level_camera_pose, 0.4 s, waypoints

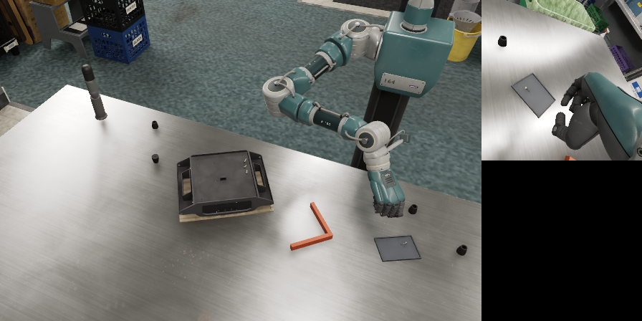R 403 888 688, 1 100 0, 41 0 -91, 4, tips 17 33 106, 18 61 108, 6 43 74, -10 40 66, -21 39 60. Base. Camera 1010, 0 71 70, 100 -1 0
R601722422501600500541500409004t500500500i500500500m500500500r500500500l500500500 B500500500

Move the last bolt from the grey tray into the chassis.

R616732415501600499528499404004t500499500
